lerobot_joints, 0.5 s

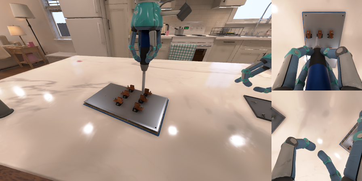R joints 33 55 -17 92 88 -100 -38, 444 -345 102, -11 43 -89, 43 83 35, 11, tips 0 -12 111, 96 0 109, 0 12 111, -95 0 110. L joints 92 23 -72 80 -89 91 -81, 467 2 185, 0 -1 -100, -91 -41 1, 23, tips 0 20 121, 17 0 122, 0 -17 121, -20 0 122. Torso joints 410. Base. Camera 166 7 260, 83 7 -56, 8 -100 0
{"right_j1.pos": 33.0, "right_j2.pos": 55.1, "right_j3.pos": -17.3, "right_j4.pos": 91.6, "right_j5.pos": 88.4, "right_j6.pos": -100.2, "right_j7.pos": -38.4, "right_grip.pos": 9, "right_thumb_x.pos": 0.0, "right_thumb_y.pos": -12.4, "right_thumb_z.pos": 111.4, "right_index_x.pos": 96.0, "right_index_y.pos": 0.0, "right_index_z.pos": 108.5, "right_middle_x.pos": 0.0, "right_middle_y.pos": 12.2, "right_middle_z.pos": 111.0, "right_ring_x.pos": -95.1, "right_ring_y.pos": 0.0, "right_ring_z.pos": 109.6, "left_j1.pos": 91.7, "left_j2.pos": 22.8, "left_j3.pos": -72.0, "left_j4.pos": 79.5, "left_j5.pos": -88.8, "left_j6.pos": 90.6, "left_j7.pos": -81.2, "left_grip.pos": 19, "left_thumb_x.pos": 0.0, "left_thumb_y.pos": 19.6, "left_thumb_z.pos": 121.4, "left_index_x.pos": 17.1, "left_index_y.pos": 0.0, "left_index_z.pos": 121.7, "left_middle_x.pos": 0.0, "left_middle_y.pos": -17.1, "left_middle_z.pos": 121.5, "left_ring_x.pos": -19.7, "left_ring_y.pos": 0.0, "left_ring_z.pos": 121.7, "t1.pos": 409.9, "forward.pos": 0.0, "left.pos": 0.0, "turn_left.pos": 0.0}

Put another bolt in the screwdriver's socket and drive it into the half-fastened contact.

{"right_j1.pos": 36.8, "right_j2.pos": 58.2, "right_j3.pos": -23.7, "right_j4.pos": 91.1, "right_j5.pos": 80.6, "right_j6.pos": -99.7, "right_j7.pos": 16.0, "right_grip.pos": 9, "right_thumb_x.pos": 0.0, "right_thumb_y.pos": -12.4, "right_thumb_z.pos": 111.4, "right_index_x.pos": 96.2, "right_index_y.pos": 0.0, "right_index_z.pos": 108.3, "right_middle_x.pos": 0.0, "right_middle_y.pos": 12.5, "right_middle_z.pos": 111.2, "right_ring_x.pos": -95.9, "right_ring_y.pos": 0.0, "right_ring_z.pos": 108.7, "left_j1.pos": 91.5, "left_j2.pos": 22.8, "left_j3.pos": -72.1, "left_j4.pos": 79.5, "left_j5.pos": -88.9, "left_j6.pos": 90.4, "left_j7.pos": -81.1, "left_grip.pos": 7, "left_thumb_x.pos": 0.0, "left_thumb_y.pos": -8.5, "left_thumb_z.pos": 101.8, "left_index_x.pos": -21.9, "left_index_y.pos": -2.0, "left_index_z.pos": 88.7, "left_middle_x.pos": -2.0, "left_middle_y.pos": 21.8, "left_middle_z.pos": 87.5, "left_ring_x.pos": 20.3, "left_ring_y.pos": -2.0, "left_ring_z.pos": 88.7, "t1.pos": 411.2, "forward.pos": 0.0, "left.pos": 0.0, "turn_left.pos": 0.0}
